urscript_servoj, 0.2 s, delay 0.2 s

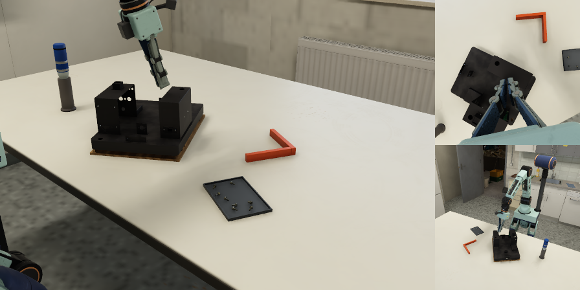R joints -1 16 -11 117 2 31 5, 510 -86 178, 27 -8 -96, -27 -96 0, 6. Torso joints 308. Base. Camera -203 -953 514, 66 62 -42, 69 -73 0
servoj([-0.0200, 0.2773, -0.1984, 2.0495, 0.0363, 0.5373, 0.0819])
rq_move(244)
set_torso([0.308])
set_base([0.000, 0.000, 0.0000])

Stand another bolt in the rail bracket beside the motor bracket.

servoj([0.1498, 0.3521, -0.0369, 1.9055, 0.0786, 0.7970, -0.5086])
rq_move(255)
